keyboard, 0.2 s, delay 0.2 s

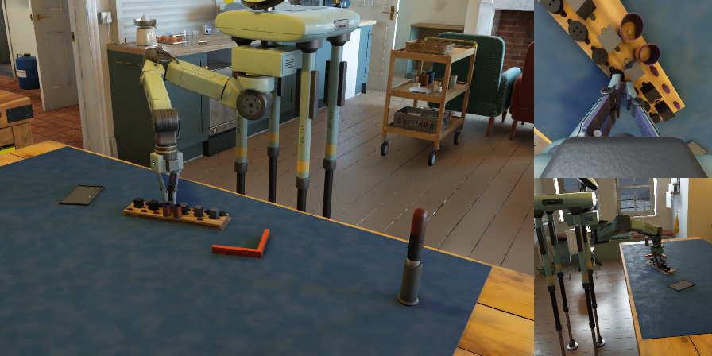R -287 665 1471, 1 100 -8, -81 -4 -58, 6. Base. Camera 707, 1 37 93, 100 -2 0

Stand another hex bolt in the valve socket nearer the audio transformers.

> z3
